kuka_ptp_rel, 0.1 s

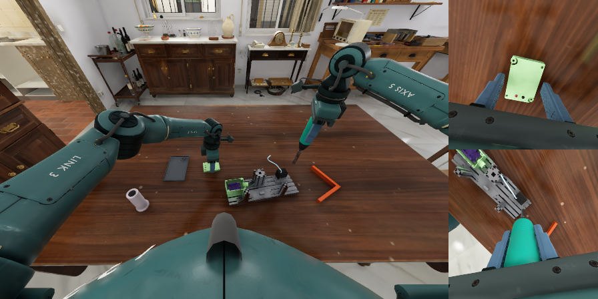R joints 86 52 -74 97 -90 102 -25, 479 -270 270, 1 1 -100, 94 -35 0, 36. L joints 83 2 -121 49 -76 66 -34, 558 60 27, -1 7 -100, -98 -18 0, 61. Torso joints 403. Base. Head 0 45. Camera 111 0 573, 71 0 -71, 0 -100 0

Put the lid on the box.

R: GRIP(0.4)
L: PTP_REL {A1 -0.19, A2 0.00, A3 -0.10, A4 0.07, A5 -0.11, A6 -0.22, A7 0.13}
L: GRIP(70.9)
